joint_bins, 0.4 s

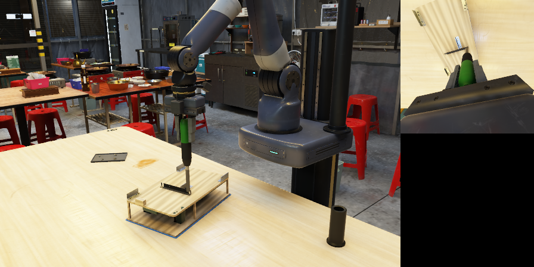R joints 4 28 103 1 49 156, 436 -21 1014, 1 1 -100, -34 94 1, 30. Torso joints 588. Base. Camera 1016 822 1332, -57 -77 -29, -79 61 -3

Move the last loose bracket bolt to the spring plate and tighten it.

128 129 129 128 126 128 0 128 128 128 128
